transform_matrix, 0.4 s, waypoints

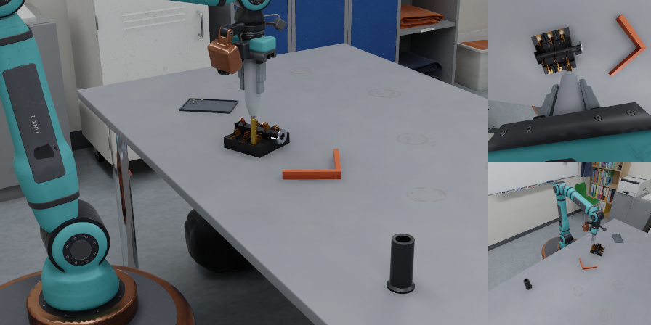R 415 -281 176, 0 0 -100, -18 -98 0, 38. Base. Camera -1161 -1178 764, 79 47 -40, 49 -87 -3
matrix: 0.984 -0.176 0.002 0.415 -0.176 -0.984 0.004 -0.281 0.001 -0.004 -1.000 0.176; gripper: 0.038
base: 0.000 0.000 0.000

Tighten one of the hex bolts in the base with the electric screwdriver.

matrix: 0.984 -0.178 0.000 0.416 -0.178 -0.984 0.010 -0.280 -0.002 -0.010 -1.000 0.168; gripper: 0.028
